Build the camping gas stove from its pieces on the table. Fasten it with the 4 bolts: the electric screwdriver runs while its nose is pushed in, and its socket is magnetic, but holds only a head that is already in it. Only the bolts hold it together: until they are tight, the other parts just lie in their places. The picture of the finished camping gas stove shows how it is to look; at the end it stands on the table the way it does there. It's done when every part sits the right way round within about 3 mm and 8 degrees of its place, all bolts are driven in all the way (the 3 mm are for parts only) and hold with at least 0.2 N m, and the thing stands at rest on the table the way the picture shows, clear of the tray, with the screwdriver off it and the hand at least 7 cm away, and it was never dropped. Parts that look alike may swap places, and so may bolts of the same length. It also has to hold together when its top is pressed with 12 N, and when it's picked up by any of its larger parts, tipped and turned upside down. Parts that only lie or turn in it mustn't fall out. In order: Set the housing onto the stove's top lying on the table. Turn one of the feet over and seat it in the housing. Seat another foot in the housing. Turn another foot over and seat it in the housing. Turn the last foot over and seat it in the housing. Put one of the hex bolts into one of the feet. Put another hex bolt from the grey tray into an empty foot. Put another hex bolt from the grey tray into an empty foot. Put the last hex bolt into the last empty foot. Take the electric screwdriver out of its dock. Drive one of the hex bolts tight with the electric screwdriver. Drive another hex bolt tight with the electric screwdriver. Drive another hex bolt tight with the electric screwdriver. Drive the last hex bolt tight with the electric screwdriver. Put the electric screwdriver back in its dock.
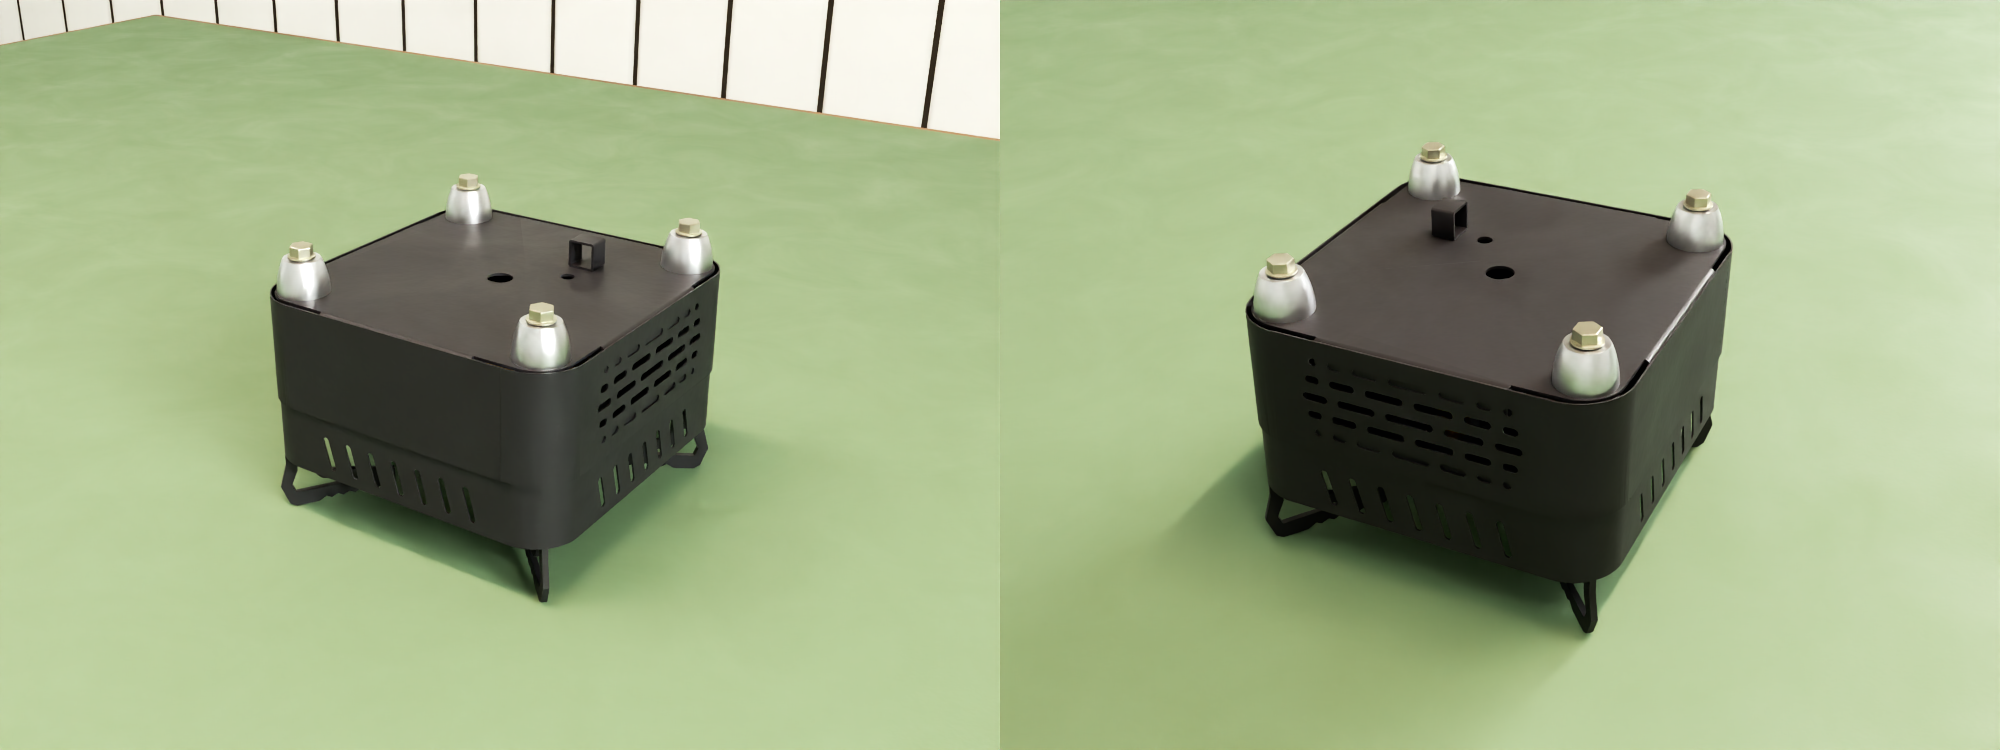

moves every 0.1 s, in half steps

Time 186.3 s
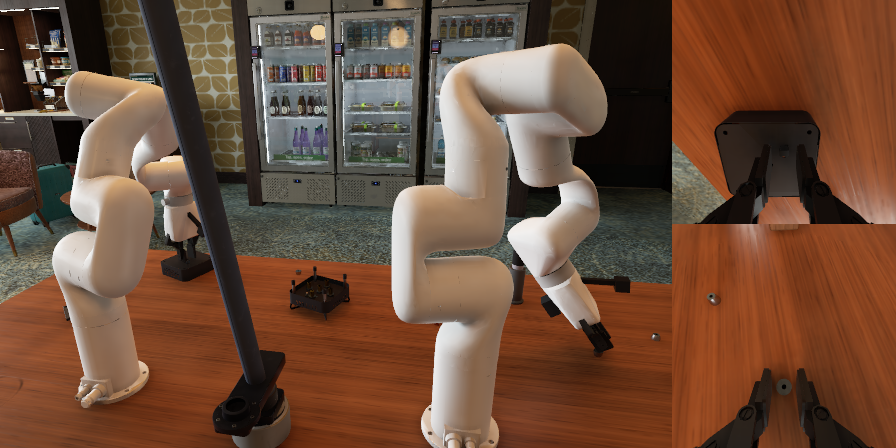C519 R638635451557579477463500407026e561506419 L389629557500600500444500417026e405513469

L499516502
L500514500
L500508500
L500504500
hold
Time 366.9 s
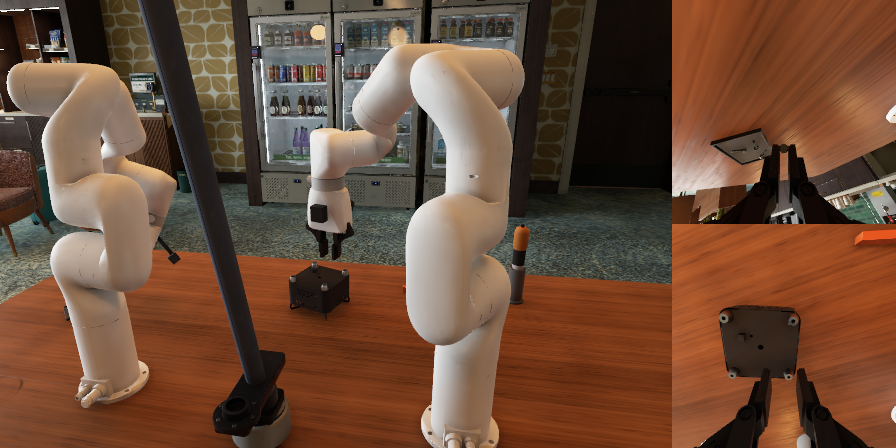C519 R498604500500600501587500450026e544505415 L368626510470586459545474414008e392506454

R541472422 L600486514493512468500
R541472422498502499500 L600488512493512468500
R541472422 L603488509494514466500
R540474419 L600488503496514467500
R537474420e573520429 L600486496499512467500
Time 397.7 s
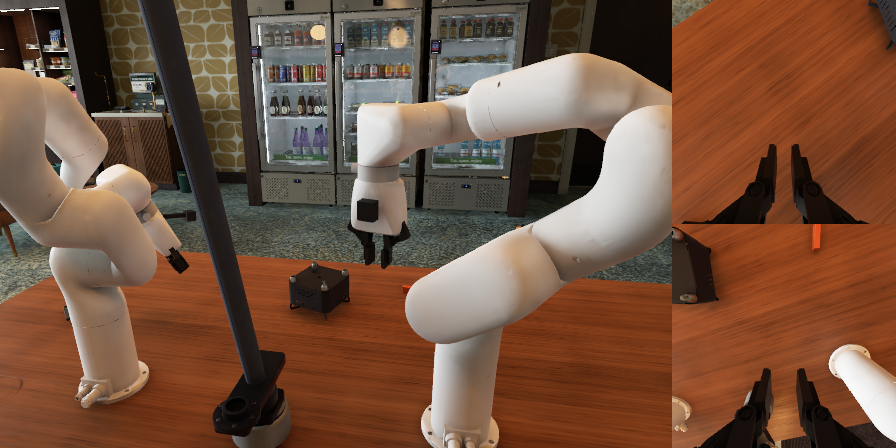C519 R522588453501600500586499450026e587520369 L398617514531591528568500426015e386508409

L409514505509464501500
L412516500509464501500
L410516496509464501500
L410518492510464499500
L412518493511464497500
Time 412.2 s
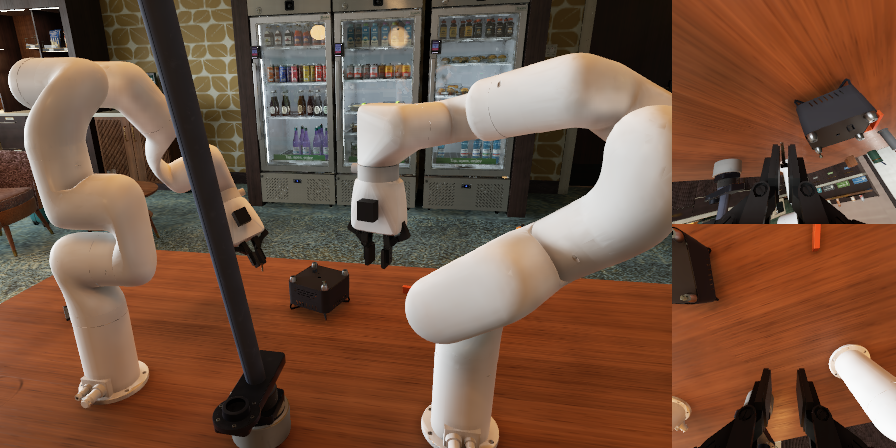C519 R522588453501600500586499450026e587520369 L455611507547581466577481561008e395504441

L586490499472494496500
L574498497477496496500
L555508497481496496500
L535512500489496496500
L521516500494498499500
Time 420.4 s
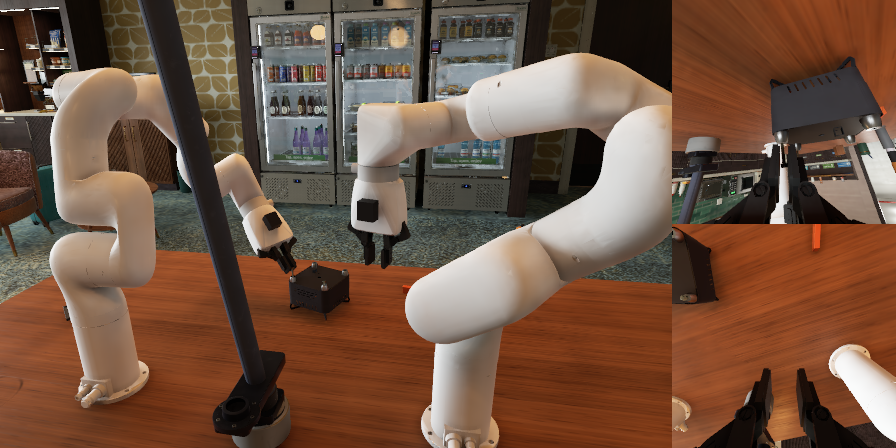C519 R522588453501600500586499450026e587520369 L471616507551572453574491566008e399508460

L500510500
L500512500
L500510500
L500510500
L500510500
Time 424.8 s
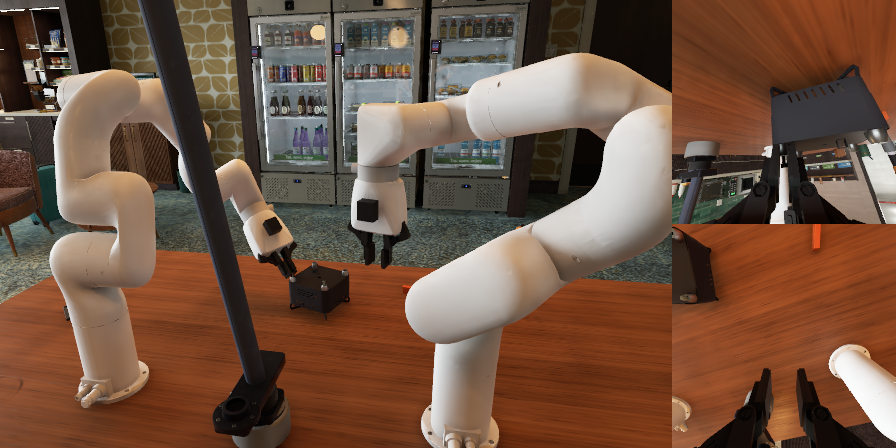C519 R522588453501600500586499450026e587520369 L471619507551572453574491566008e400509462

L500500500500500500508
hold
hold
hold
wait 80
L499496502
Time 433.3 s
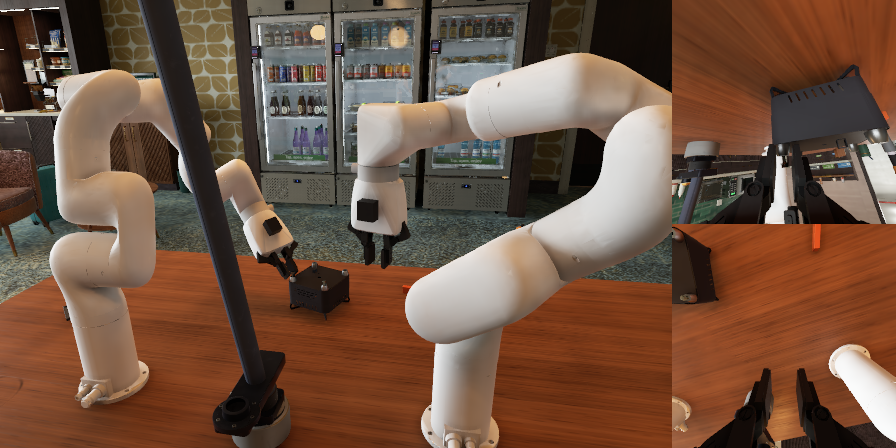C519 R522588453501600500586499450026e587520369 L471619507551572453574491566016e400509462

L496490502
L493484505501500498500
L485480505504502498503
L476478505506506494503
L466478506509510492503
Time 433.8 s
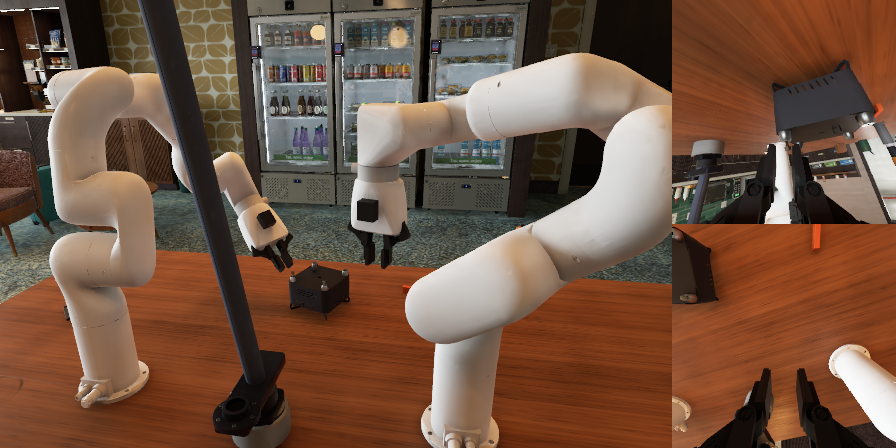C519 R522588453501600500586499450026e587520369 L467614509552572454576486564018e398507458

L454488503513514489503
L448496502520516486495
L439504502521518484500
L438508499523520484500
L437510498523520484500
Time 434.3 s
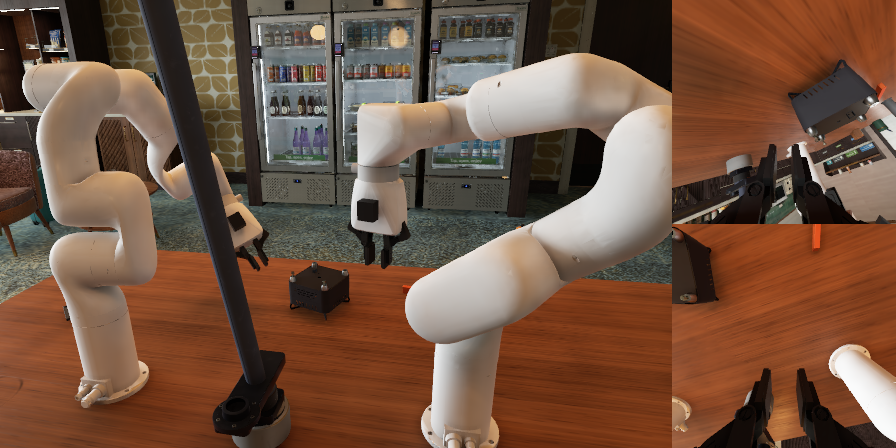C519 R522588453501600500586499450026e587520369 L451614509555573460581464545015e395505451

L436508502525520485500
L436508502524522486500
L436508502524522486500
L436510500525522485500
L437510501525520485500
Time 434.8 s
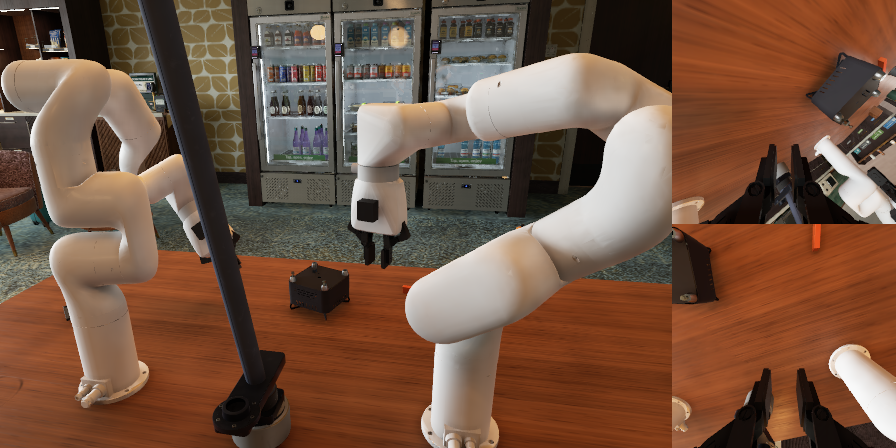C519 R522588453501600500586499450026e587520369 L434616509558574466581444518015e393504446

L437510501524520486500
L436510502526522487500
L436510507526522487500
L438508510525520489500
L437508512527520490500
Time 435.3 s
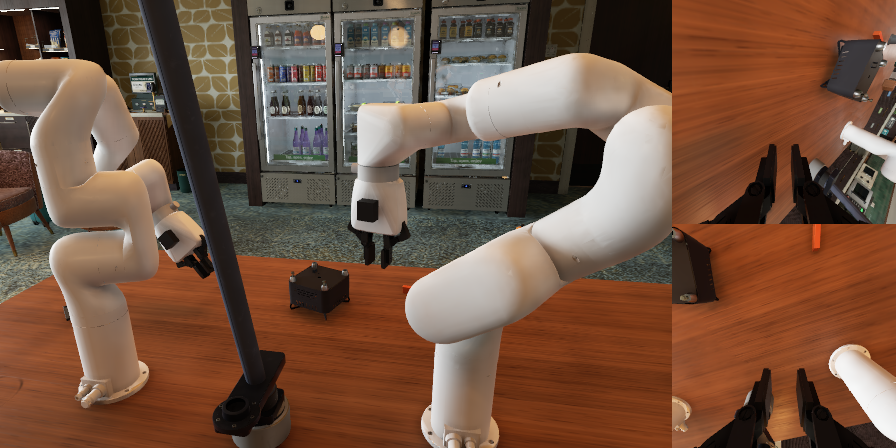C519 R522588453501600500586499450026e587520369 L416619510561574473574434487015e390504446

L439508513528522488500
L438508515527522490500
L436510514527520490500
L438508510527520490500
L436510507527520490500
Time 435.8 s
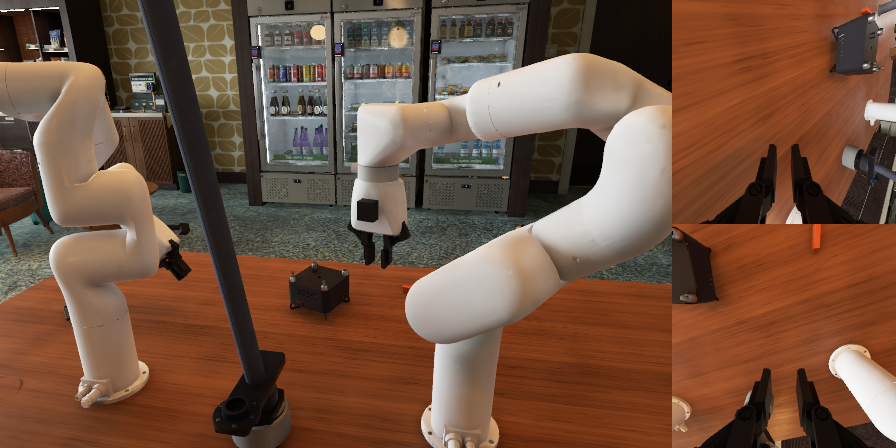C519 R522588453501600500586499450026e587520369 L400621514564574479562435456015e387505450

L434508506528522491500
L436508500528522491500
L437508498529520494500
L435508497529520494500
L438510492527522493500
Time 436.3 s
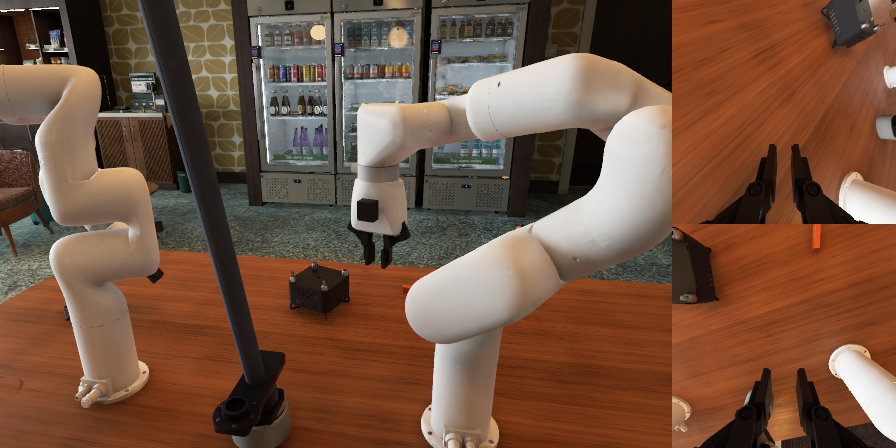C519 R522588453501600500586499450026e587520369 L382623513566574487545447429015e382506453

L436508491527522493500
L436508491529520494500
L437508489529520494500
L438510487528520495500
L437510489530520497500
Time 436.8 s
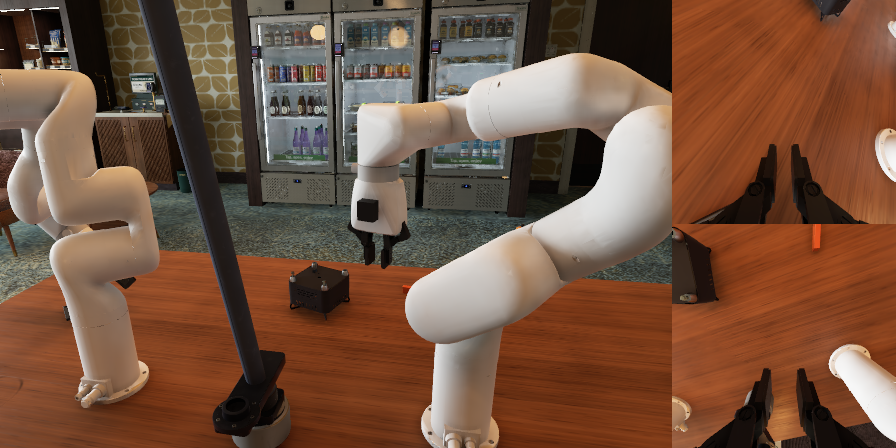C519 R522588453501600500586499450026e587520369 L364626510568573494527467409015e376508456

L436510491530520497500
L436510491530520497500
L440510493528520495500
L445514498525518496500
L453520501522514499500
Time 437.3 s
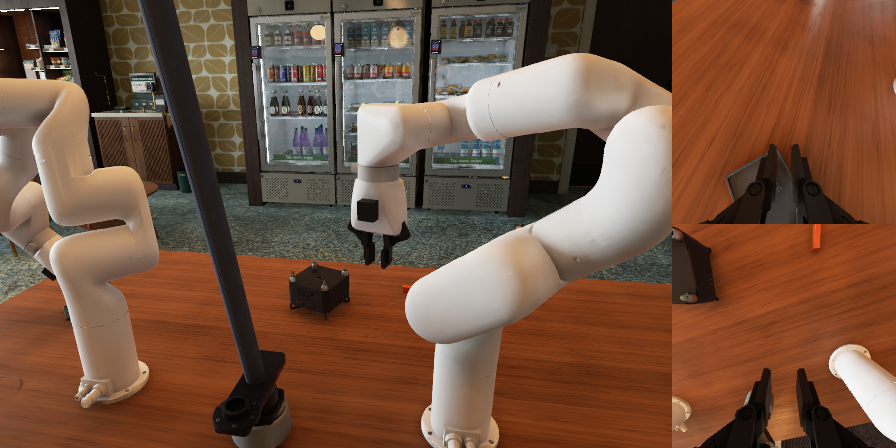C519 R522588453501600500586499450026e587520369 L348629508570571501509492401015e368512461

L463524499517512498500
L475526499512508500500
L487524502506504501500
L495520501
L499514502
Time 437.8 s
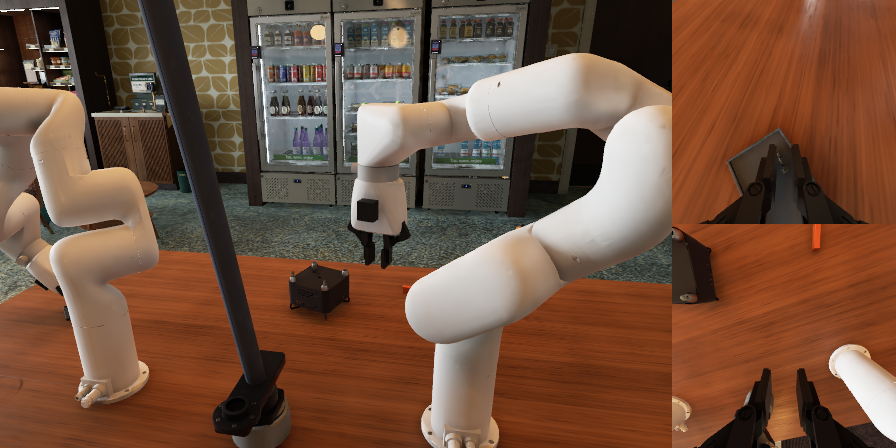C519 R522588453501600500586499450026e587520369 L344635508570571502504500400015e363516465

L499508502500500500500
hold
hold
hold
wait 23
L499504497
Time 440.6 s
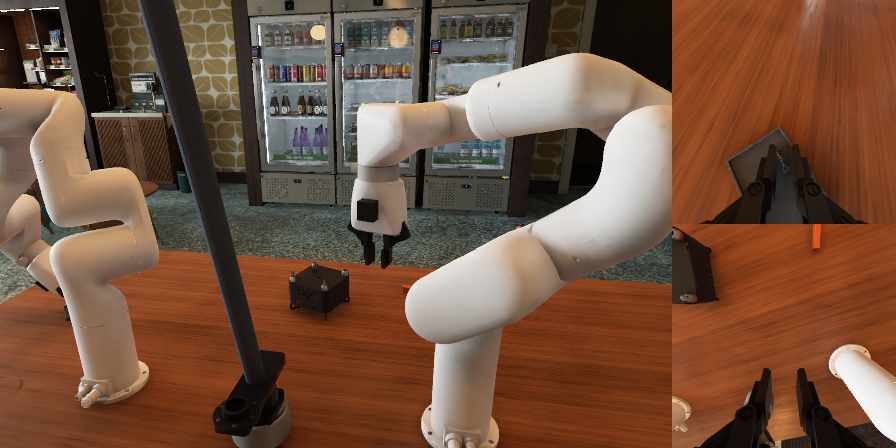C519 R522588453501600500586499450026e587520369 L343636508570571502504500400015e363516466

L499508497500498500500
L499508502
L498504508
L497500512
L497500512
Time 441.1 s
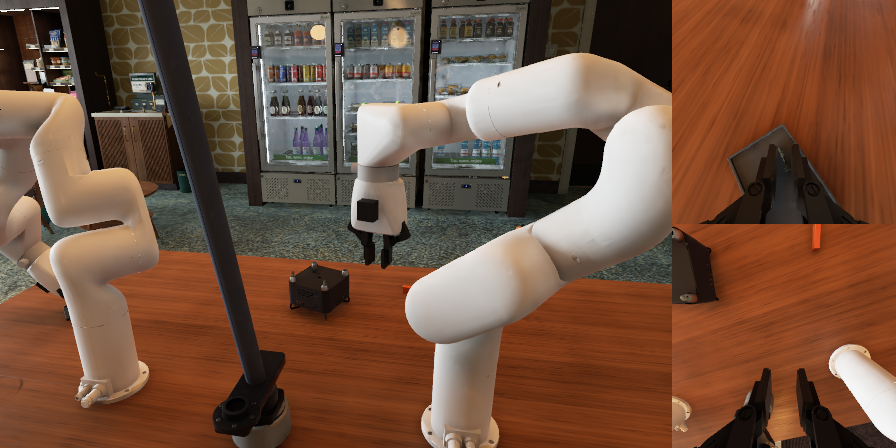C519 R522588453501600500586499450026e587520369 L343637510570571503505500400015e362517467

L497500512
L496502511
L497502510
L495506504
L495508501
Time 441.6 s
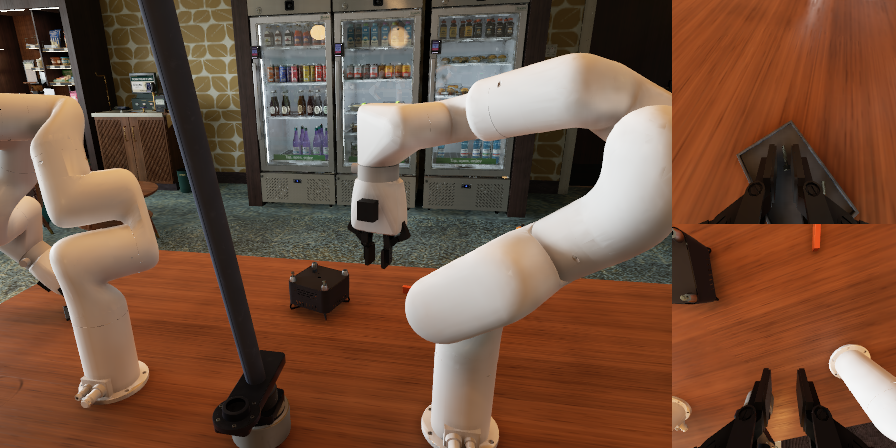C519 R522588453501600500586499450026e587520369 L342638512571571503504500400015e361519469

L498510499
L500508500
L500500500
hold
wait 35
L500500500500500500493
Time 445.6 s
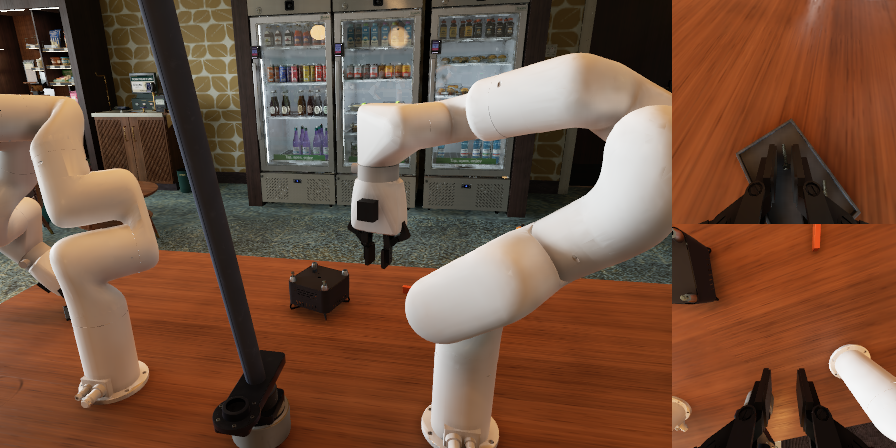C519 R522588453501600500586499450026e587520369 L342639512570571503504500400015e360519469

L500500500500500500493
L500500500500500500493
L500500500500500500490
hold
hold
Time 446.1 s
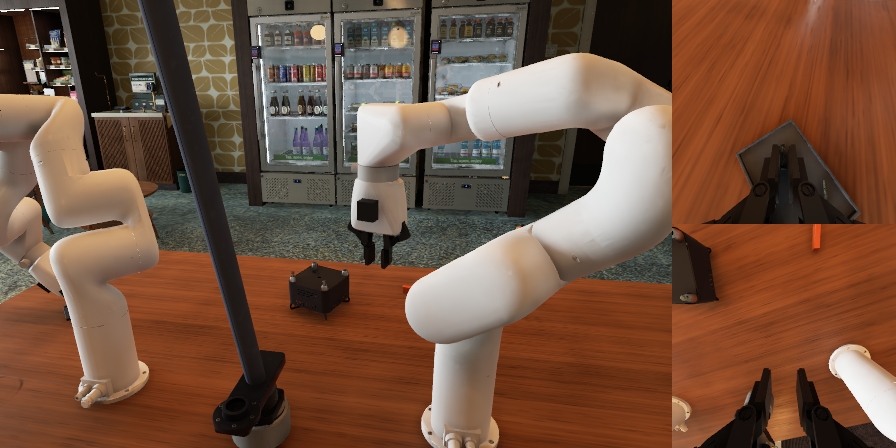C519 R522588453501600500586499450026e587520369 L342639512570571503504500400008e360519469

hold
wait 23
L500496500
L501490498
L504482500
L511476502501500503500
